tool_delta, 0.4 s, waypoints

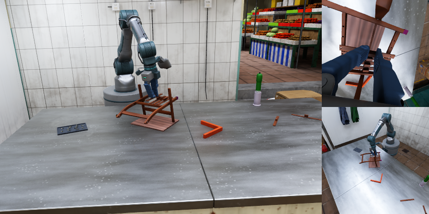R -44 383 1344, 11 98 17, 52 -21 83, 17. Base. Camera 534, -1 32 95, 100 3 0

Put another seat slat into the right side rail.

R500499508500500500495
